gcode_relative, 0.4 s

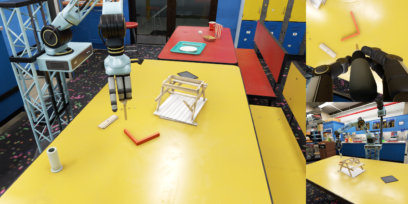R 571 -485 276, 2 3 -100, 30 -95 -3, 25, tips 0 -21 175, 30 19 177, 0 27 178, -30 95 176. Base. Camera 825 -1326 729, -12 86 -49, 99 14 -1

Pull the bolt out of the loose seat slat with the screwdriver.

G91 G1 X71.0 Y51.7 Z1.5 A-0.5 B0.8 C-1.3 S10.4
